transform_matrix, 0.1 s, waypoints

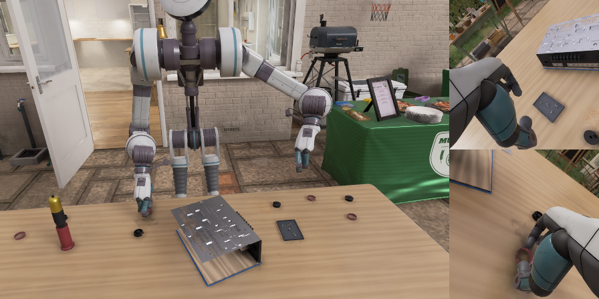R 404 -225 5, -1 1 -100, 99 -14 -1, 17, tips 24 33 133, 26 83 135, 8 56 78. L 522 396 235, 0 0 -100, -90 43 0, 28, tips 24 -24 133, 25 -92 135, 9 -55 93. Base. Camera 1485 -25 782, -90 12 -42, 13 99 -1
right matrix: 0.137 0.990 -0.006 0.404 0.990 -0.137 0.007 -0.225 0.007 -0.007 -1.000 0.005; gripper: 0.017; thumb: 0.024 0.033 0.133; index: 0.026 0.083 0.135; middle: 0.008 0.056 0.078
left matrix: -0.426 -0.905 0.002 0.522 -0.905 0.426 0.001 0.396 -0.002 -0.002 -1.000 0.235; gripper: 0.028; thumb: 0.024 -0.024 0.133; index: 0.025 -0.092 0.135; middle: 0.009 -0.055 0.093
base: 0.000 0.000 0.000

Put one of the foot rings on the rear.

right matrix: 0.135 0.991 -0.006 0.422 0.991 -0.135 0.004 -0.209 0.004 -0.007 -1.000 0.064; gripper: 0.001; thumb: 0.025 0.038 0.131; index: 0.027 0.078 0.133
left matrix: -0.426 -0.905 0.002 0.523 -0.905 0.426 0.001 0.395 -0.002 -0.002 -1.000 0.236; gripper: 0.029; index: 0.024 -0.092 0.135
base: 0.000 -0.001 0.001
